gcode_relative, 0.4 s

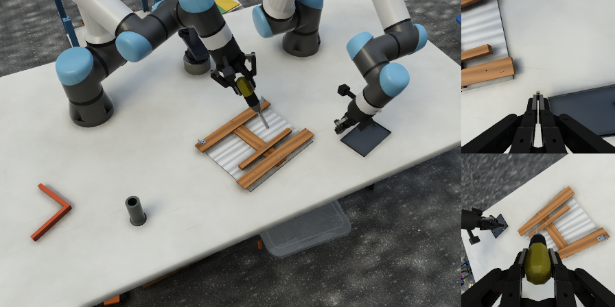R 420 -17 259, 30 33 -90, -30 -86 -42, 33. L 546 264 70, -32 -15 -94, -9 99 -13, 2. Camera 1210 -423 1073, -56 26 -78, 43 90 -1

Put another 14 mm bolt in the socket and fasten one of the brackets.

T1 G91 G1 X-19.5 Y-9.9 Z-5.0 A4.3 B-3.7 C-0.2 S22.2
T2 G91 G1 X-23.2 Y-75.1 Z3.8 A-0.9 B12.6 C17.2 S0.1
